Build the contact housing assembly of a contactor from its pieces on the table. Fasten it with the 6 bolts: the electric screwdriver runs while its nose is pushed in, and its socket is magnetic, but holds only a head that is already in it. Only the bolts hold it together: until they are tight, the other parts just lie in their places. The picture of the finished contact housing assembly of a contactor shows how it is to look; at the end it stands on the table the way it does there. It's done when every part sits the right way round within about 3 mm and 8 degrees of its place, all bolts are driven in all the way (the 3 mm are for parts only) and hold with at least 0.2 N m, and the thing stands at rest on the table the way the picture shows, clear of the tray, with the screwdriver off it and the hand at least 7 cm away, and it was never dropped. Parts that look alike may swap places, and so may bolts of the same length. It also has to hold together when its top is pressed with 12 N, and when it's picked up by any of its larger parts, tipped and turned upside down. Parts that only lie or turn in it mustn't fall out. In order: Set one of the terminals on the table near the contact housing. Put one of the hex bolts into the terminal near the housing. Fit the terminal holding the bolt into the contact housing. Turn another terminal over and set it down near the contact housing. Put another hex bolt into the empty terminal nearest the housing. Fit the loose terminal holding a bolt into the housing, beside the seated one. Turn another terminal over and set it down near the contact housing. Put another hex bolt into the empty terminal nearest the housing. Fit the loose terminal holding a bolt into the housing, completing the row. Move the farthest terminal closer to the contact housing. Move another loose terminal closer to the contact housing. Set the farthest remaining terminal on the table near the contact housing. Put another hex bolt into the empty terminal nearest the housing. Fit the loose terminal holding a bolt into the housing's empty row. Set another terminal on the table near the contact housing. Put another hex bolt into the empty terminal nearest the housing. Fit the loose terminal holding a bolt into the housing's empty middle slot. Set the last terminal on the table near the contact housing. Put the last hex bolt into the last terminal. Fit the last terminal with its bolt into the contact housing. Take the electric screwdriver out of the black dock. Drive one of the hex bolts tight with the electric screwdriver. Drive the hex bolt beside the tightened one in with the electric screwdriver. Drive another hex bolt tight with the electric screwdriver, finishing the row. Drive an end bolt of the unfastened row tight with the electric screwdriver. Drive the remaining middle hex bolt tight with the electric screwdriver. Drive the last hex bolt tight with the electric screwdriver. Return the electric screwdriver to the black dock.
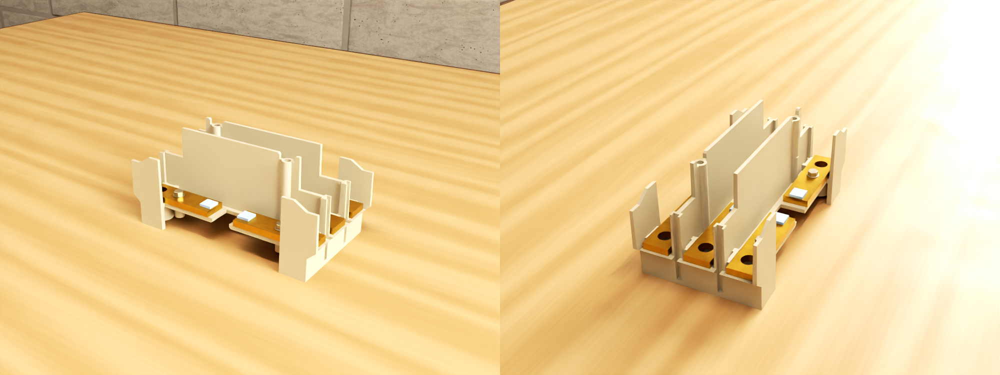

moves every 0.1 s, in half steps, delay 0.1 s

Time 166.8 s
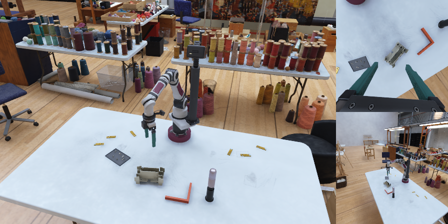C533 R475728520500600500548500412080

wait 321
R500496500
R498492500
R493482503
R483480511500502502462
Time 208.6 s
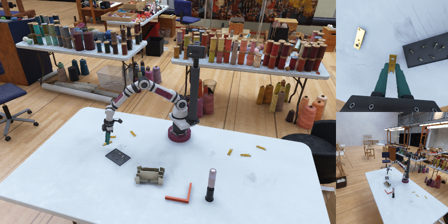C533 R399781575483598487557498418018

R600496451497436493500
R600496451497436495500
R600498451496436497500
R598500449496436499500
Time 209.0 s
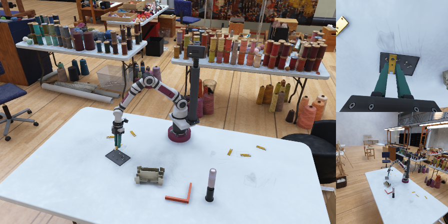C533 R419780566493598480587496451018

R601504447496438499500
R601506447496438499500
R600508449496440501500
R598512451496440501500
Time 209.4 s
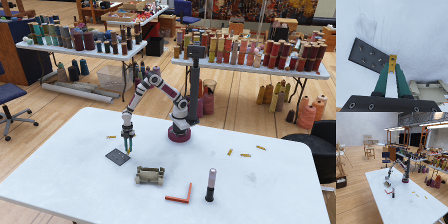C533 R437781557501597478599496487018

R594518452494442501500
R583526456494448501500
R567532463496458501500
R543536478498474502500
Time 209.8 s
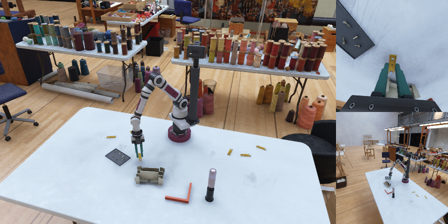C533 R457785546509597477595499530018

R522536490498486500500
R507528497
R502520498
R500510500
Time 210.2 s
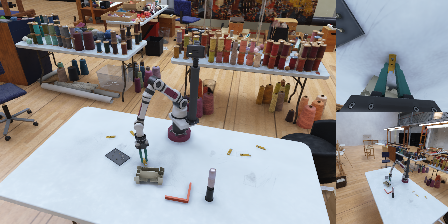C533 R462791544511597477592499539018

R500504500
hold
hold
hold
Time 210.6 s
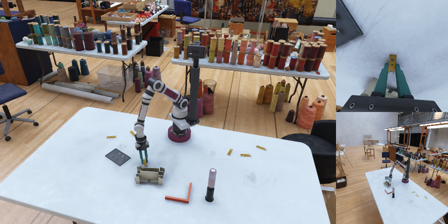C533 R462793544511597477592499539018

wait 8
R500500500500500500524
hold
hold
hold
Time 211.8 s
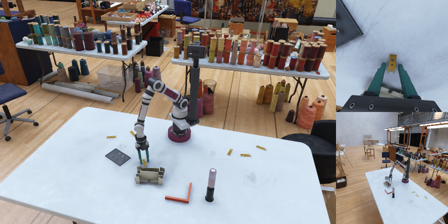C533 R462793544511597477592499539042

hold
R500496500
R500488500
R496476501500504500500
R485470503500510500538
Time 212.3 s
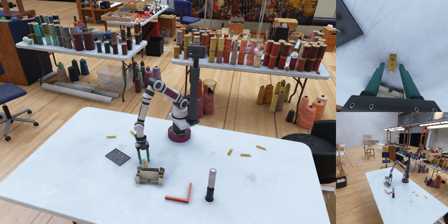C533 R462792544511597477592499539042

R463470509500522500500
R442474515498534502500
R421480518498544502500
R408486522498552502500
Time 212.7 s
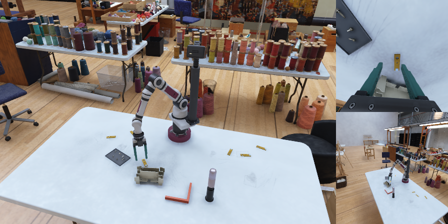C533 R453785546506596474598500521068

R405490525496556501500
R405490527496556501500
R404490529495556503500
R406490528495554503500
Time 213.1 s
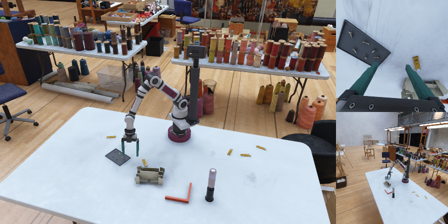C533 R436783550497596471599499487080

R415492525493550503500
R430494520494540501500
R454496513498526502500
R476498507500514502500
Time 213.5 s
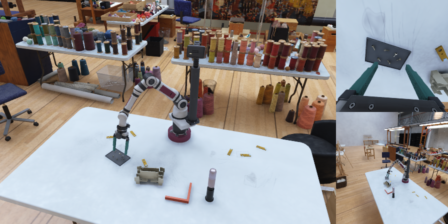C533 R419781555486594470589498454080

R489500502
hold
R500500500
hold
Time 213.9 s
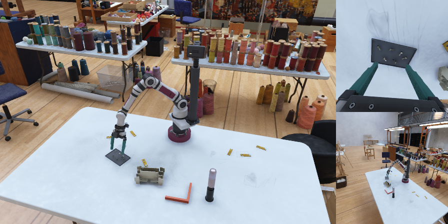C533 R415781556484594471586499449080

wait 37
R498502500498496500500
R496502501496490497460
R491504502493480494460
R487506503487470495460
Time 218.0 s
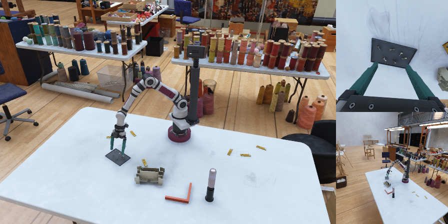C533 R415781556485594469588498452080

R482506500478462498460
R480504500471458502460
R478506499467460510468
R478508499468466516500
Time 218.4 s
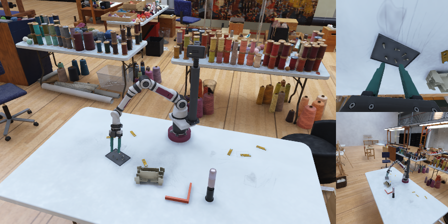C533 R412782556497589454597491476033

R482514500474478517500
R488516500481486512500
R492514500
R496510501
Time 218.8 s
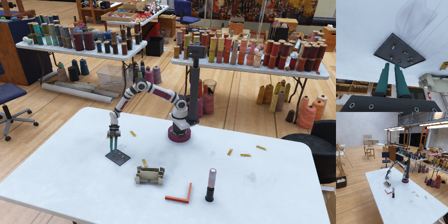C533 R408785556499579438600497495015

R500506502500500502500
hold
hold
hold
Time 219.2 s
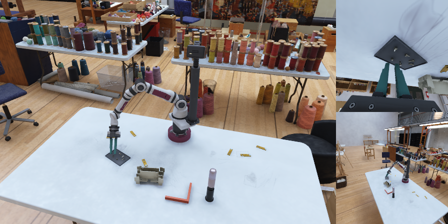C533 R408786556499578437600499496015

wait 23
R500504498500498500500
R500510498500494500500
R500518500500490500500
R500520502500490500500
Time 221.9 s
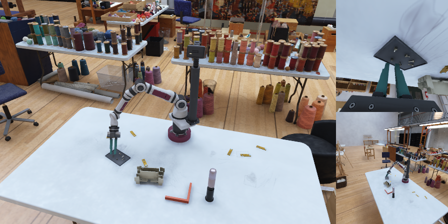C533 R408788556501578437600498499015

R500518500
R500514500
R500508500
R498504500
